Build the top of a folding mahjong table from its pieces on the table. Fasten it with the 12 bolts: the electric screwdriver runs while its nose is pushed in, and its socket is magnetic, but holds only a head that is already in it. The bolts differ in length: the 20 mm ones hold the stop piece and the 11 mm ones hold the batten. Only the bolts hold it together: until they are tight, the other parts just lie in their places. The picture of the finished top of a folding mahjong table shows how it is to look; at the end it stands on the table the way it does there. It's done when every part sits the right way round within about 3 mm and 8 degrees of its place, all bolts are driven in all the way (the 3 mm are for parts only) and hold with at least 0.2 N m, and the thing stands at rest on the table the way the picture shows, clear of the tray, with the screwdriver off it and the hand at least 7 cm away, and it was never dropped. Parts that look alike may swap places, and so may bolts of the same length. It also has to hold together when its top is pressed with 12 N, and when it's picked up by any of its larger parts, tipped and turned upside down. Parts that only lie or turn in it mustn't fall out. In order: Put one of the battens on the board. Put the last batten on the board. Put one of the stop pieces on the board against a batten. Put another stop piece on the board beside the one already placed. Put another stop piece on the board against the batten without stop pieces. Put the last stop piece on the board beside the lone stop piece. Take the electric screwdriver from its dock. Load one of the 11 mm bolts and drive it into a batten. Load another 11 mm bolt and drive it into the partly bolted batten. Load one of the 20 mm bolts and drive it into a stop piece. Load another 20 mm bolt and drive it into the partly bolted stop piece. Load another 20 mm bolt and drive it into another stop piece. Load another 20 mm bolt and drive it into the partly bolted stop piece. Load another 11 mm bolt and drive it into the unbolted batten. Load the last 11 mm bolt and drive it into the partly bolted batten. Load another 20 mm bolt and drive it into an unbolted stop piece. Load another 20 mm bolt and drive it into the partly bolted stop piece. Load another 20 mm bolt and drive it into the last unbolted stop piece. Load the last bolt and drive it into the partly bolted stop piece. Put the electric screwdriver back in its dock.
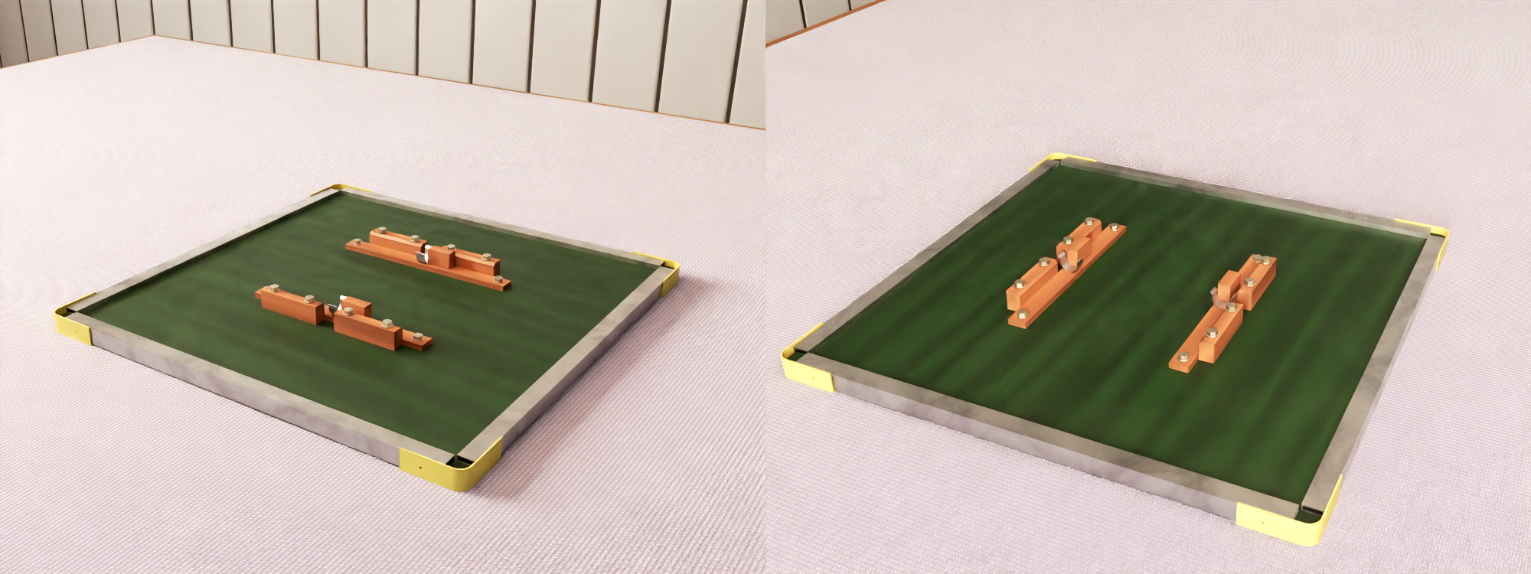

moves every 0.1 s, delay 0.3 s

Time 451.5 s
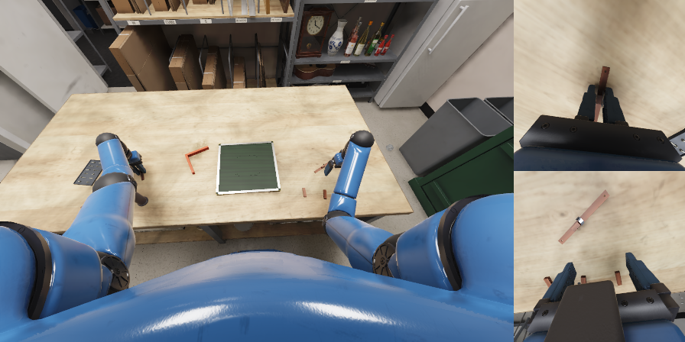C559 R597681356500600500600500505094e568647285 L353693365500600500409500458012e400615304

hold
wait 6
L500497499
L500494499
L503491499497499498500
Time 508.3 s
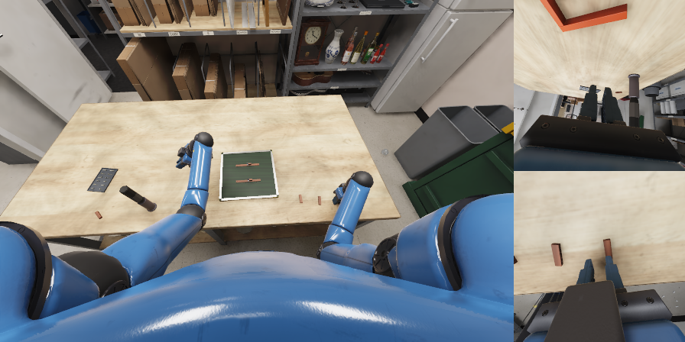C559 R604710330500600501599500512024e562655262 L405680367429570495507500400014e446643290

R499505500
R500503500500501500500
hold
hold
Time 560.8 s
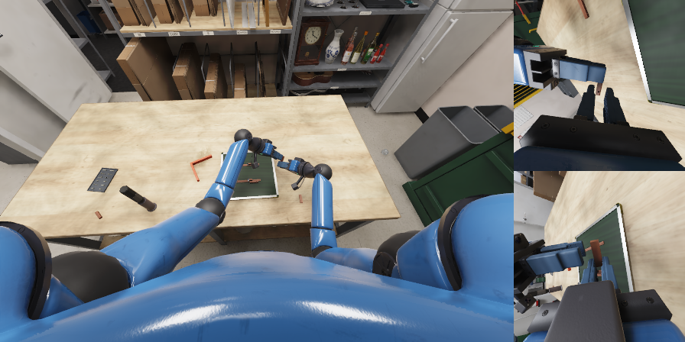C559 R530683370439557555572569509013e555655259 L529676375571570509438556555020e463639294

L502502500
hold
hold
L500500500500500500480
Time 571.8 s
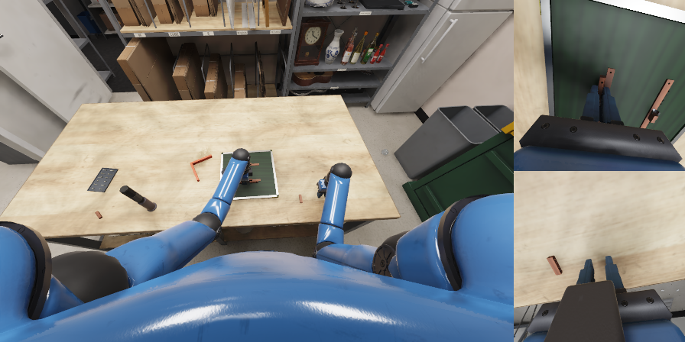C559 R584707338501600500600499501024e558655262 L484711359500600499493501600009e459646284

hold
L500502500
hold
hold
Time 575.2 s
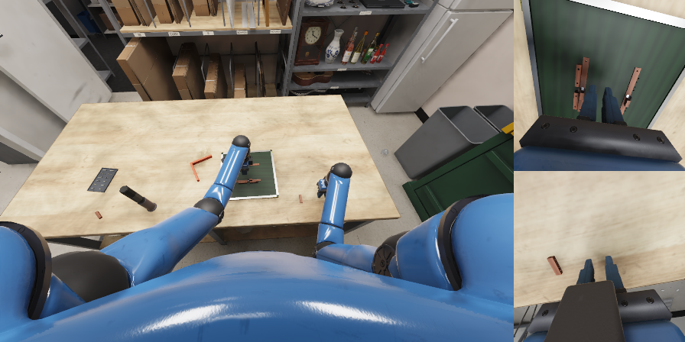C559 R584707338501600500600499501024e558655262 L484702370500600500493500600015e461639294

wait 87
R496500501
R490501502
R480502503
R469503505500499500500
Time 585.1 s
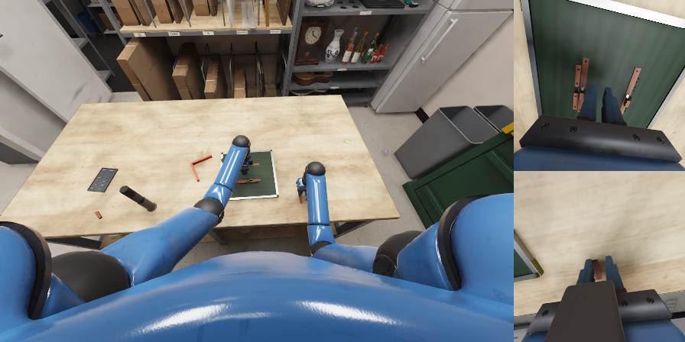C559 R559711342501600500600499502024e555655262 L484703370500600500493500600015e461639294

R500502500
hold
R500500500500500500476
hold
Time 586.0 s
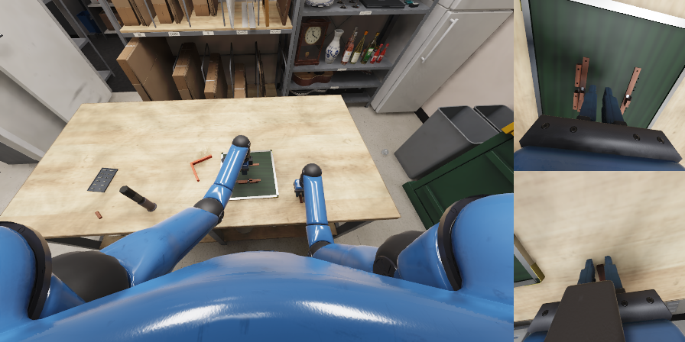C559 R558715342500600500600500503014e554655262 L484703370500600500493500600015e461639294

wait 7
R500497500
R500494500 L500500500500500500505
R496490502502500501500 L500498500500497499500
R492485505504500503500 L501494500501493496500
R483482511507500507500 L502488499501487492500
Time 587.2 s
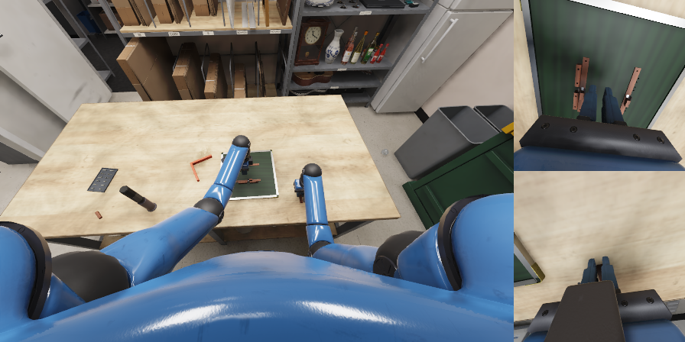C559 R558714343500600500600500503013e554655262 L484703370500600500493500600015e461639294

R473481517510500511500 L503483499501480488500
R465481522512500515500 L504478499499475484500
R460481525513501518500 L504475498496472482500
R458481526512502520500 L504473499494472482500
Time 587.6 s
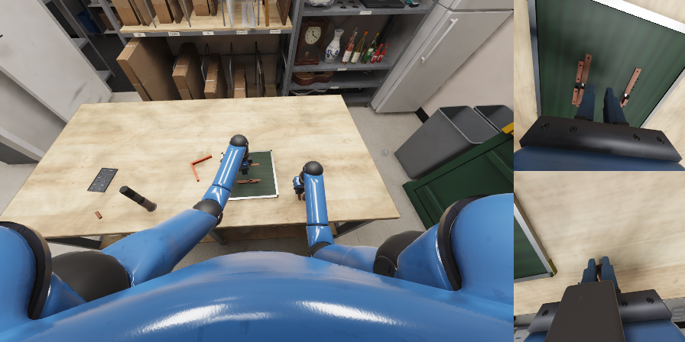C559 R554708345495600507600505503013e554655261 L485700370506600501482500598020e459641292

R457481526511502521500 L504474498492474482500
R457480525509502521500 L505473498489475482500
R457480525507503521500 L505473497487476482500
R457480525505503521500 L505477498487480484500
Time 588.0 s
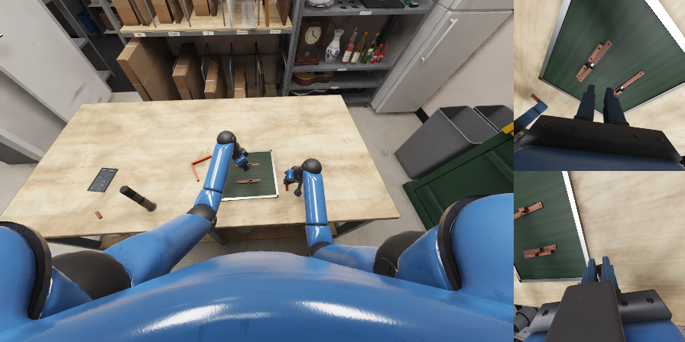C559 R539701355474594523597526504013e554655262 L486691370528596504449511585020e454643289

R457480524504503522500 L506483498488484487500
R462481522502504520500 L508492499491489491500
R468484519500503517500 L510500499494494494500
R477488514500502513500 L508504499497497497500
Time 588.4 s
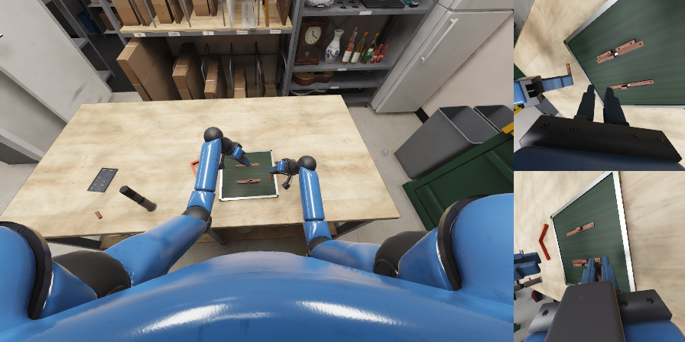C559 R517691367445576536582557505013e553654267 L489678369553585503428543554020e450644289

R485492509500502509500 L505505500
R492496504 L503503500
hold
hold
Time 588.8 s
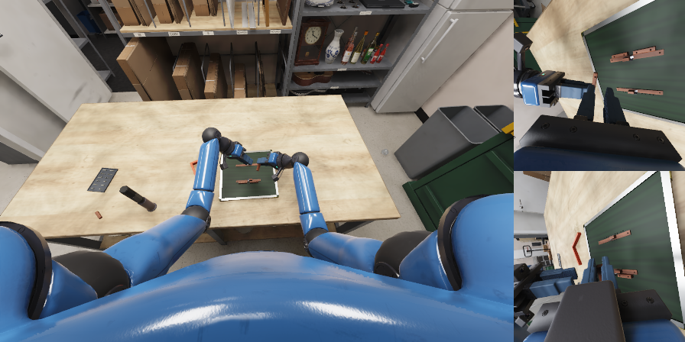C559 R503684376429559539565576503013e552653272 L492677368561579502427555540020e450644288

hold
hold
hold
hold
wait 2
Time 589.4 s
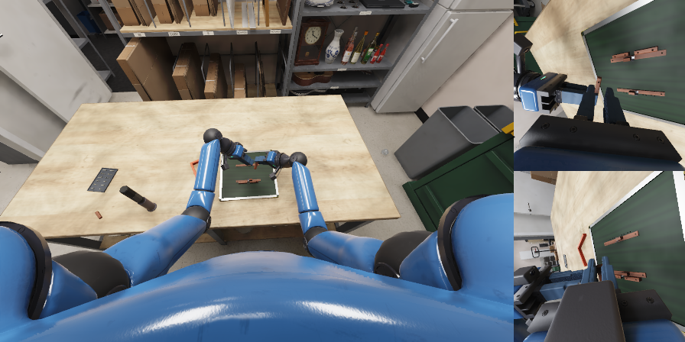C559 R501683377428556540562578502013e552653273 L493678368561579502427555540020e450644289

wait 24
L502502499
L508509499
L512514499
L510512500
L507509500
L506507500
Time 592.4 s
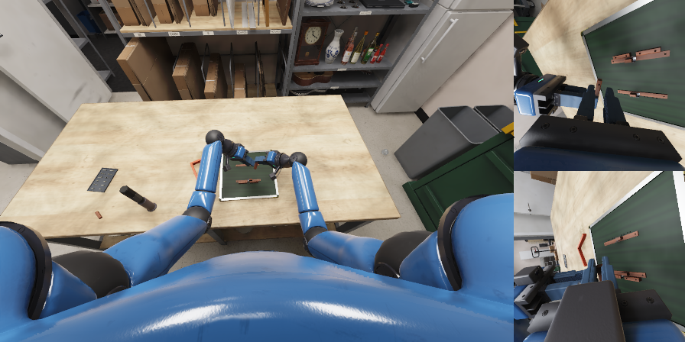C559 R501683377428556540562578502013e552653273 L495679368561579502427555540020e451644288

L505506500
L503503500
hold
hold
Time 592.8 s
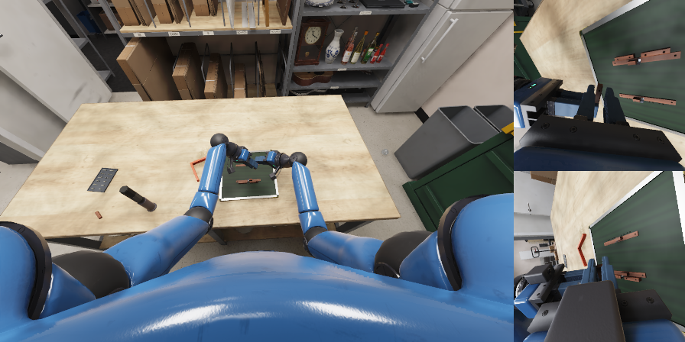C559 R501683377428556540562578502013e551653273 L499685368561579502427555540020e452644288

L500500500500500500480
hold
hold
hold
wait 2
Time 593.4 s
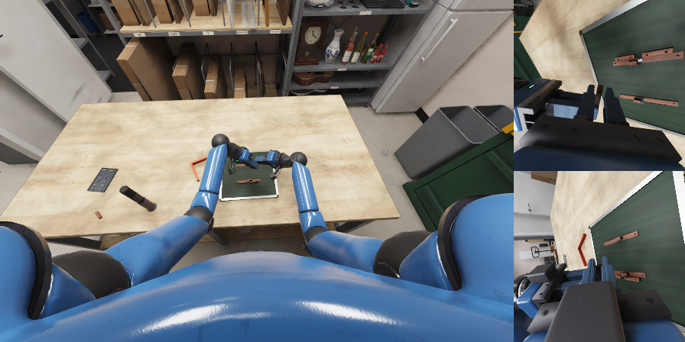C559 R501683377428556540562578502013e552653273 L499685368561579502427555540020e452644288

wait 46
R500500500500500501514
R500500500500500501509
R501499500 L500499500
hold
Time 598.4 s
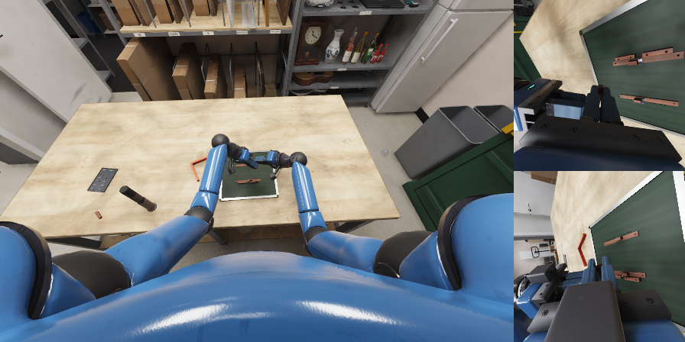C559 R501683377428556540562578502013e552653273 L499685368561579502427555540009e452644288

hold
hold
hold
R502498499
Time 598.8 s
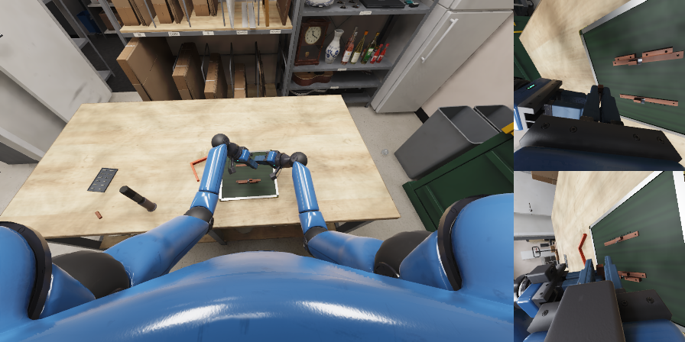C559 R501683377427556540562579502022e552653273 L499685368561579502427555540009e452644288

R505496497
R510493495
R515490494500500500505
R522487496
R530485499
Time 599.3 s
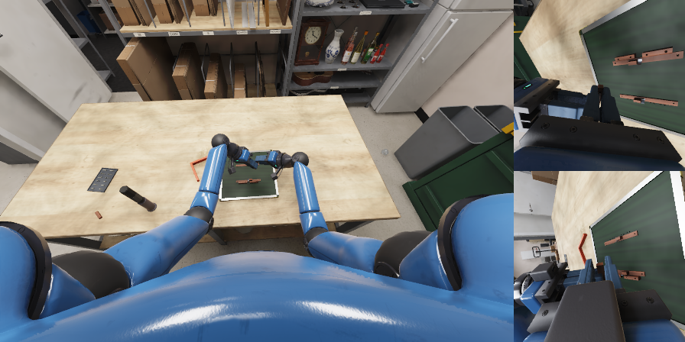C559 R502682376427556540561579502022e552653273 L499685368561579502427555540009e452644288

R536483502500500500497
R539483505
R537485506
R532487506
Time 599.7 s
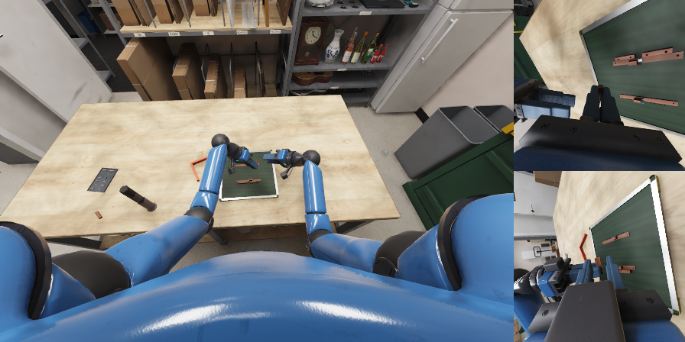C559 R512677375427556540561579502027e554653271 L499685368561579502427555540009e452644288

R522491504
R513495501
R506498500
hold
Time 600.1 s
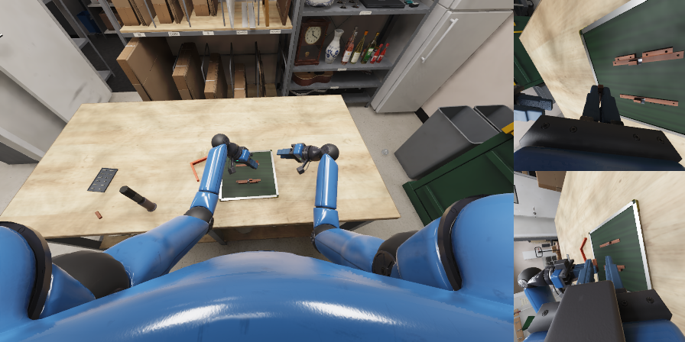C559 R528670377427555540561579502024e558652275 L499685368561579502427555540009e452644288

hold
hold
hold
R500499500
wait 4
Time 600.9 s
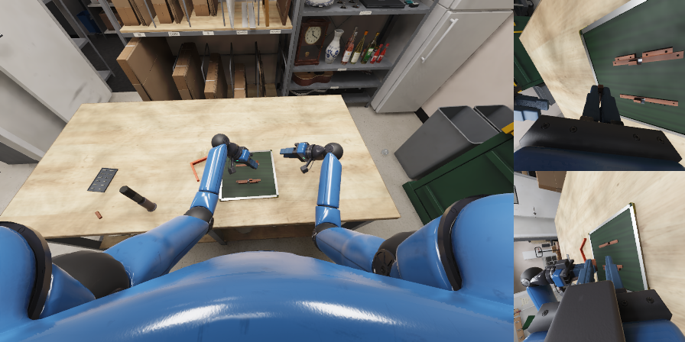C559 R532669377427556540561579502024e559652276 L499685368561579502427555540009e452644288

hold
L500499499
R500498500 L500496500
R500495500 L500491500
R500494500 L500482500
R500494500 L500475500
L500473500
L500475500
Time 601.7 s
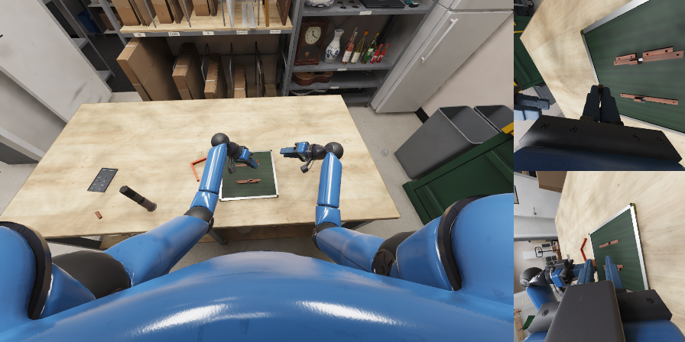C559 R532668377427556540561579502024e559651277 L499683368561579502427555540009e452644288

L500481500
L500489500
L500495500
hold
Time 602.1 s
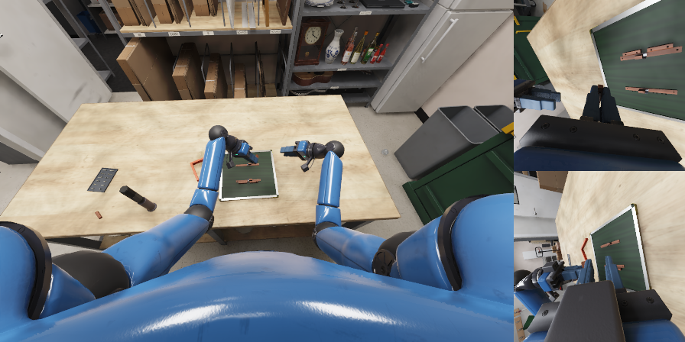C559 R532666377427556540561579502024e559651277 L499672368561579502427555540009e453643290

hold
hold
hold
hold
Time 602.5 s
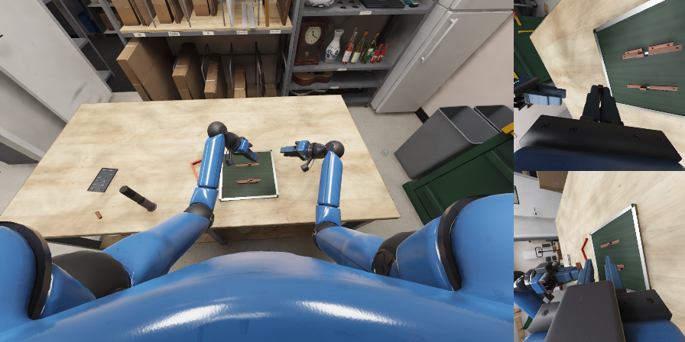C559 R532666377427556540561579502024e559651277 L499669368561579502427555540009e453643290

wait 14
R500503499e500504501 L500503499e500505500
R500510499e500511501 L500510499e500511500
R500516500e500517501 L501517500e500518500
R500521501e500523501 L501522500e500523500
R500526500e500527501 L500526500e500527500
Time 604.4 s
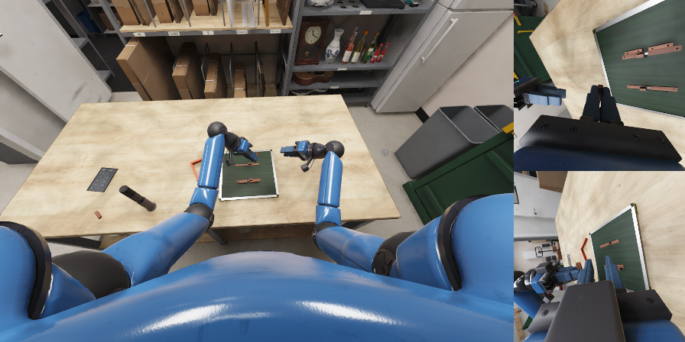C559 R532666377427556540561579502024e559651277 L499669368561579502427555540009e453643290

R500530500e500531501 L499529500e500531500
R500532500e500536501 L499531500e500536501
R500532499e500541502 L500532500e500540502
R500531499e500544503 L500531500e500543503
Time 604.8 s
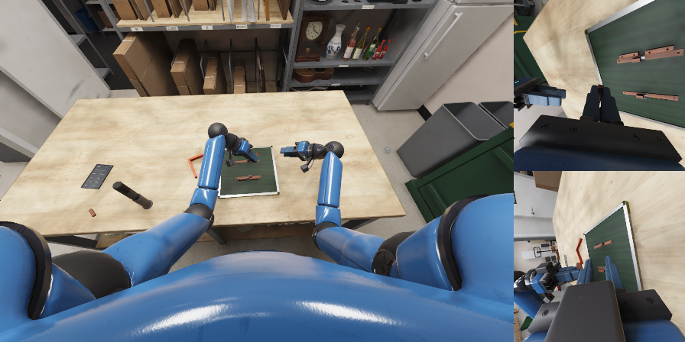C559 R532668377427556540561579502024e559650277 L499671368561579502427555540009e453642290

R500529500e501546504 L500529500e501545504
R500525500e501547505 L500525501e501545506
R500520500e501544506 L500520501e501542506
R500514500e501539506 L500514500e501537506
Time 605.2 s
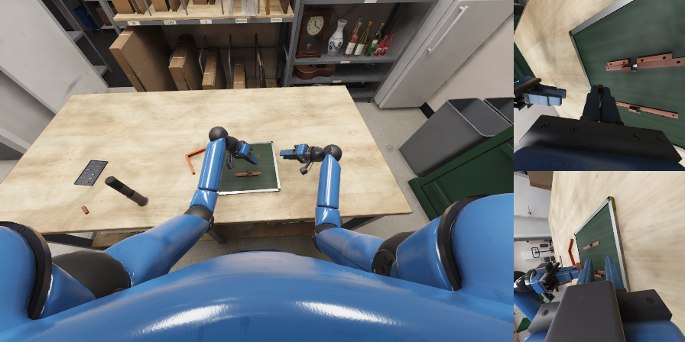C559 R532672377427556540561579502024e559652276 L499675368561579502427555540009e453644289

R500507500e501531506 L500507500e501529506
R500502500e501521505 Le501520505
hold
hold
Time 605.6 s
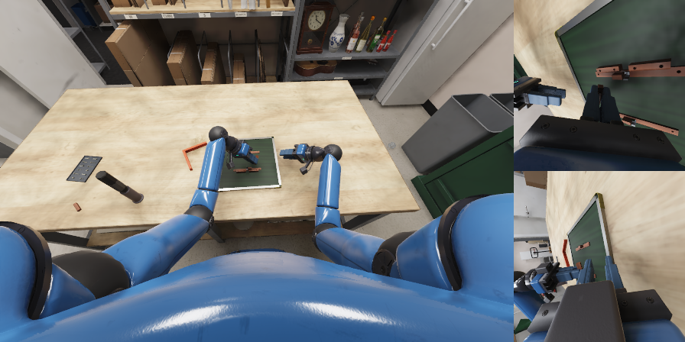C559 R532671377427556540561579502024e559652276 L499674368561579503427555540009e453643289

hold
hold
hold
hold
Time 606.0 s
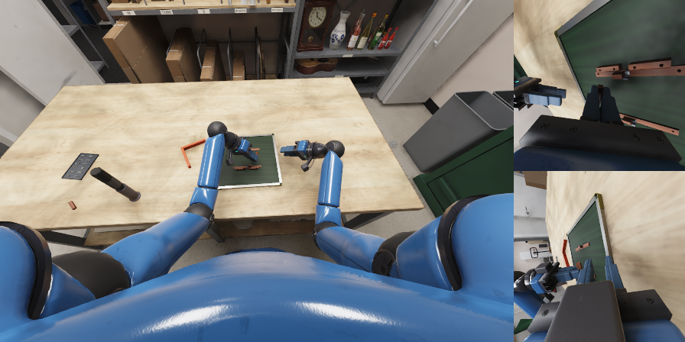C559 R532666377427556540561579502024e559651277 L499669368561579502427555540009e453643290

hold
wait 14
L500500501499498500500
L499500503497495501500
L496500506494490503500
